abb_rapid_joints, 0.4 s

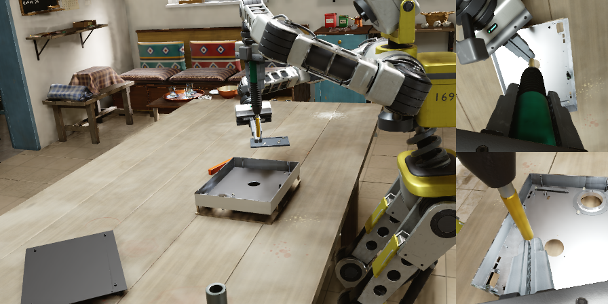R joints 67 48 -75 95 -54 65 -71, 422 -73 155, -21 79 -57, 97 25 -2, 1. L joints 114 1 -88 73 -68 99 -54, 418 -59 325, 0 0 -100, -78 62 0, 31. Torso joints 368. Base. Camera 238 1359 647, 18 -92 -34, -98 -16 -7
T_ROB_R: MoveAbsJ [67.3,47.7,-74.8,95.0,-54.0,64.9,-70.8], vmax, fine, tool0;
T_ROB_R: g_MoveTo 1.1;
T_ROB_L: MoveAbsJ [113.7,1.2,-88.0,73.4,-68.0,98.8,-54.1], vmax, fine, tool0;
T_ROB_L: g_MoveTo 31.2;
Set_torso [367.8];
Set_base [0.0,0.0,0.0];

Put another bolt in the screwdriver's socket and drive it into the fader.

T_ROB_R: MoveAbsJ [66.9,47.8,-74.5,94.9,-53.5,64.8,-71.5], vmax, fine, tool0;
T_ROB_R: g_MoveTo 15.1;
T_ROB_L: MoveAbsJ [113.5,1.3,-88.0,73.5,-67.9,98.6,-54.1], vmax, fine, tool0;
T_ROB_L: g_MoveTo 0.0;
Set_base [0.1,-0.2,0.0];
